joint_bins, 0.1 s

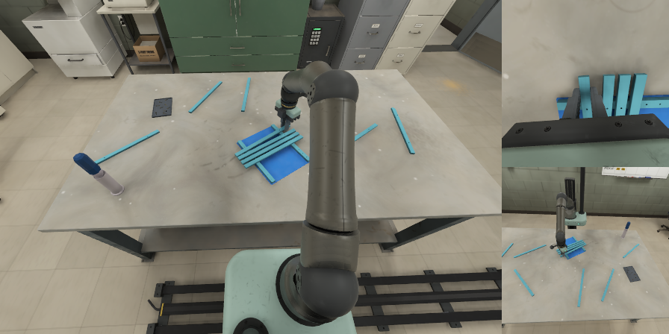R joints 6 53 8 71 -8 56 57, 688 -24 28, 1 -1 -100, -81 -59 0, 16. Torso joints 430. Base. Camera 4 149 670, 57 -1 -82, -2 -100 0

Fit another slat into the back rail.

128 128 128 128 128 128 128 70 128 128 128 128
